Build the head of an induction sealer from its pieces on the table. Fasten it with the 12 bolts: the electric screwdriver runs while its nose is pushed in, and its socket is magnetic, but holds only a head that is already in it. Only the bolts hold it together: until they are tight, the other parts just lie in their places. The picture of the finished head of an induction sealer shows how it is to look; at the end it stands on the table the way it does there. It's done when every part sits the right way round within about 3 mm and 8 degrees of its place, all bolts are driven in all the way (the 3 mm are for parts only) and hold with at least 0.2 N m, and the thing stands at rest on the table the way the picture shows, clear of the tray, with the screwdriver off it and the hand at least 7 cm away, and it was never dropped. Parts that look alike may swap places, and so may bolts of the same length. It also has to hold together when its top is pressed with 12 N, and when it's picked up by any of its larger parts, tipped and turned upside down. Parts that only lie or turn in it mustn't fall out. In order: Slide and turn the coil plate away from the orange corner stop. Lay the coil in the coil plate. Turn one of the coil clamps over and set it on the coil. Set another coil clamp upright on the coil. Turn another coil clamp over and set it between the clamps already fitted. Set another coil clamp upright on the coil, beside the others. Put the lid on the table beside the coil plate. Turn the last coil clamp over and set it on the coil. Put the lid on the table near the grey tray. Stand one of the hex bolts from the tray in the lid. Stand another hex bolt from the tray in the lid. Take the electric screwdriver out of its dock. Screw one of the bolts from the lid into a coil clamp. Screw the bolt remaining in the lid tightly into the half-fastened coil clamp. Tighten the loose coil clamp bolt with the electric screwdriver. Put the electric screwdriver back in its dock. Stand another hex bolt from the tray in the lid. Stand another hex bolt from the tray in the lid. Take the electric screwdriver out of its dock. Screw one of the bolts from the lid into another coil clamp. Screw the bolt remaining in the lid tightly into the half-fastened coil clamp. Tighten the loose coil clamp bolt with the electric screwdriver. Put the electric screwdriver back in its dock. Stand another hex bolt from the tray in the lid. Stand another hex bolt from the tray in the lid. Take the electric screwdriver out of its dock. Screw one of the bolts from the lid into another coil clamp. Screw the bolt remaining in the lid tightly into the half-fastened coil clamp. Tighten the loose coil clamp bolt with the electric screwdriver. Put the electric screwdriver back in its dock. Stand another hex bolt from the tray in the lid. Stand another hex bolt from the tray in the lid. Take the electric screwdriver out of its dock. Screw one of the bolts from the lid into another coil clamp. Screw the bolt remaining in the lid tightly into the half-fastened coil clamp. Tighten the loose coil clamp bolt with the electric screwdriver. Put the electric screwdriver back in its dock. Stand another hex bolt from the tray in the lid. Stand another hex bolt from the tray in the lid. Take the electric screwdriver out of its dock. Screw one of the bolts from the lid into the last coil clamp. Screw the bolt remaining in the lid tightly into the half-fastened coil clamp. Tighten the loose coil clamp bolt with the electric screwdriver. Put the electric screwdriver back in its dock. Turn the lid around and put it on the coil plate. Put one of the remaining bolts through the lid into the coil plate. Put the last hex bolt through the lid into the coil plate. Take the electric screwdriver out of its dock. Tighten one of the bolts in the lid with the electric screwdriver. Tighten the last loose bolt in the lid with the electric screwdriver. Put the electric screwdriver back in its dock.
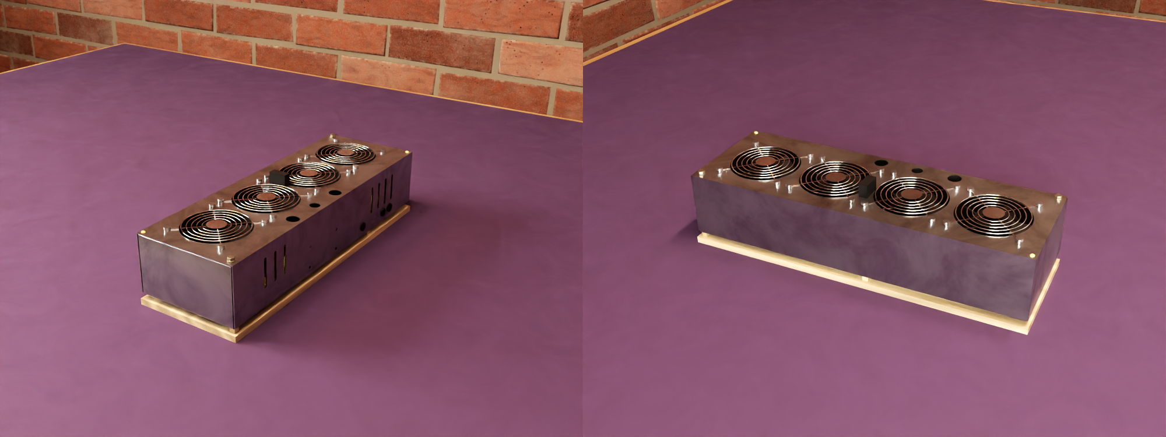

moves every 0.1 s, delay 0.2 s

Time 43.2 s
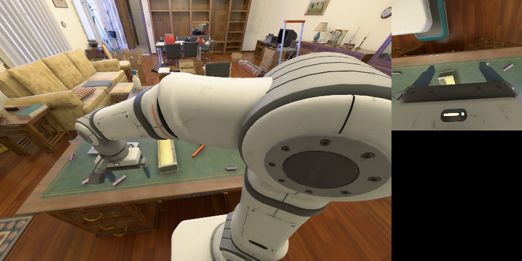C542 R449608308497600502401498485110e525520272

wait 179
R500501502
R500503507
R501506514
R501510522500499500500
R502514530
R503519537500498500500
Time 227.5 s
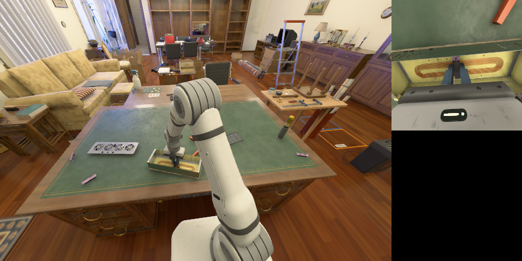C542 R469672366499599490598499481015e502542321

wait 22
R500500500501500500514
R500500500500500500507
hold
hold
hold
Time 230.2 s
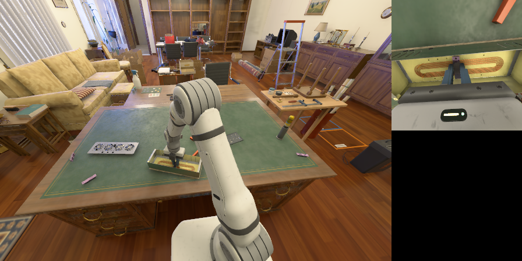C542 R468672366499599490598499481020e502542321

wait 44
R500499500
R500496500
R501491500
R501486500
R501482500
R500478500
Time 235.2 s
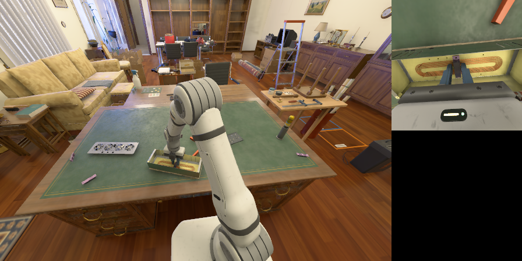C542 R469671366499599490598499481022e503541320

R500475500
R500473500
R501470499
R502466497
R503461494
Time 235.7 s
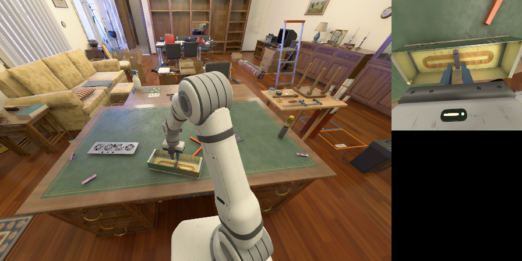C542 R469657366499599490598499481022e508534312

R503457492
R503454490
R504453490
R505457492
R505464493
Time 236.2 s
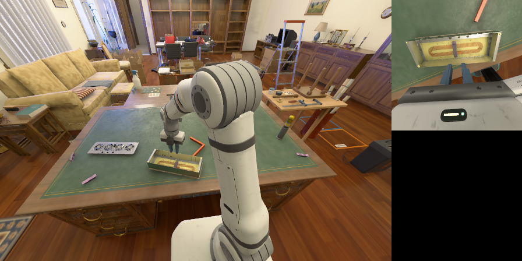C542 R470637363499599490598499481022e515527301

R503472495500500500500
R502481497
R502490499
R501496500
hold
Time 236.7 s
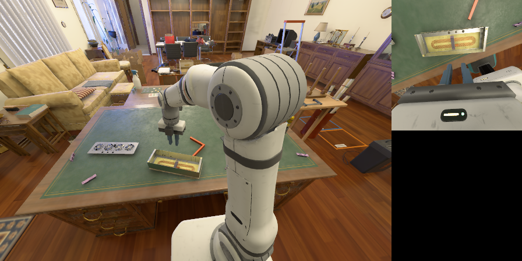C542 R472619359499599490598499481022e521523291

hold
hold
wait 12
B499500500
B492500500
B480500500
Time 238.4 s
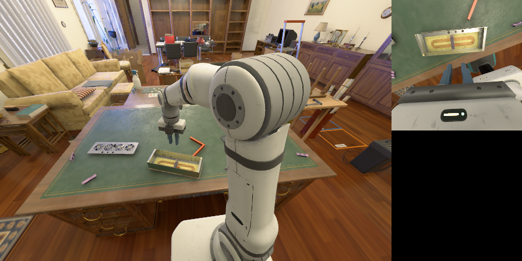C542 R473618359499599490598499481022e521523290

B470500500
B467500500
B472500500
B484500500
R499501501 B495500503
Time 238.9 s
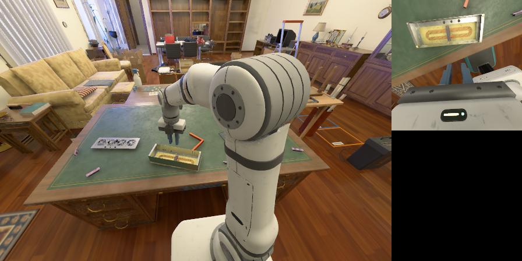C542 R473618359499599490598499481022e521523291

R497501501500499500500 B499500508
R494500497500498500500 B499500516
R490499492500497500500 B500500526
R486499491500496500500 B501501536
R484500492500496500500 B501501546
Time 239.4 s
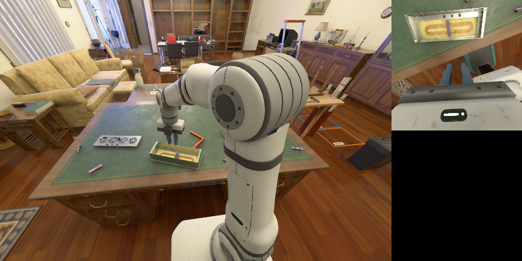C542 R470618358499599490599499484022e520523291

R485500490500496500500 B501501554
R485500489500496500500 B501501562
R485501491500496500500 B500502571
R486499489500496500500 B501503579
R486499489500496500500 B502504586
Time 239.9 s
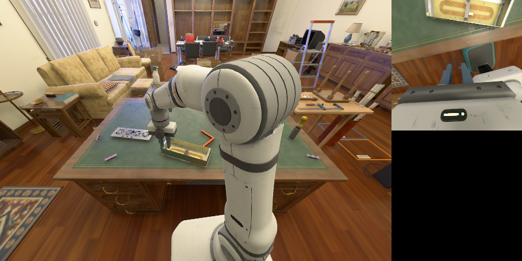C542 R463618352500599490600499491022e519523290

R485501491500496500500 B502504591
R490500492500497501500 B500504596
R492498491500498501500 B501506601
R490501495499498500500 B501508603
R490501495499498500500 B501507608
